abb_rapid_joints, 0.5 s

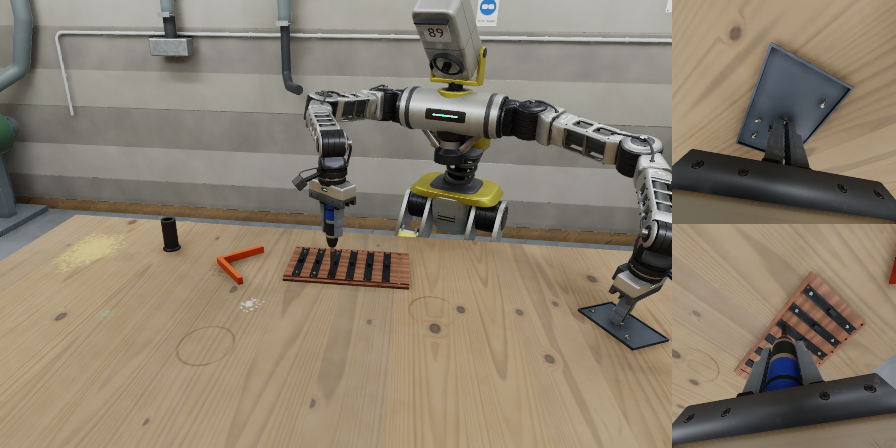R joints 96 13 -101 55 -80 86 56, 571 -99 136, -1 0 -100, -26 -97 0, 32. L joints 76 69 -94 59 -76 80 49, 420 524 18, -10 -17 -98, 88 -47 0, 5. Torso joints 344. Base. Camera 1491 454 623, -79 -46 -40, -51 86 1
T_ROB_R: MoveAbsJ [95.8,13.5,-100.9,55.4,-79.6,85.8,55.8], vmax, fine, tool0;
T_ROB_R: g_MoveTo 31.6;
T_ROB_L: MoveAbsJ [75.9,68.7,-93.7,59.1,-76.4,80.1,49.5], vmax, fine, tool0;
T_ROB_L: g_MoveTo 4.8;
Set_torso [344.1];
Set_base [0.0,0.0,0.0];

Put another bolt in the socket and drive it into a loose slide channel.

T_ROB_R: MoveAbsJ [95.8,13.7,-100.8,55.4,-79.6,85.7,55.6], vmax, fine, tool0;
T_ROB_R: g_MoveTo 21.5;
T_ROB_L: MoveAbsJ [76.7,72.4,-94.8,68.9,-84.4,74.0,57.1], vmax, fine, tool0;
T_ROB_L: g_MoveTo 7.4;
